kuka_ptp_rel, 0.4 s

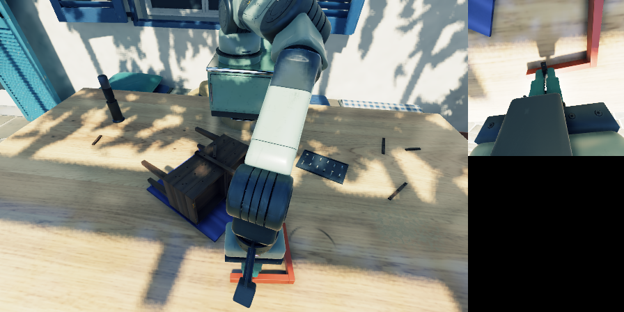R joints -27 81 -43 54 51 60 162, 630 73 49, 0 0 -100, -9 100 0, 8. Camera 816 61 502, -74 -9 -66, -14 99 1

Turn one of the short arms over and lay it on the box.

PTP_REL {A1 -5.56, A2 -13.31, A3 -0.48, A4 20.55, A5 -1.24, A6 -3.93, A7 -8.65}
GRIP(4.7)
